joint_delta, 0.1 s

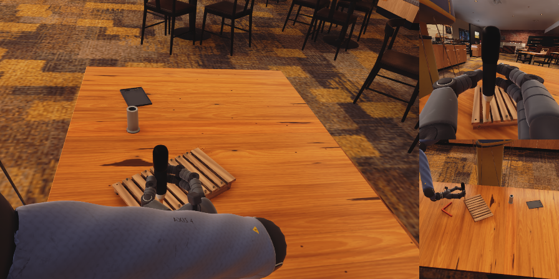R joints 23 67 -53 78 -76 74 73, 511 -444 176, -5 100 1, 100 5 1, 23, tips 0 -23 176, 15 22 178, -15 23 178. Torso joints 865. Base. Camera 274 -962 708, 46 67 -58, 86 -50 10

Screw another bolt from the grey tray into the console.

R500499499499499498501485t500522491i500483494m500483493
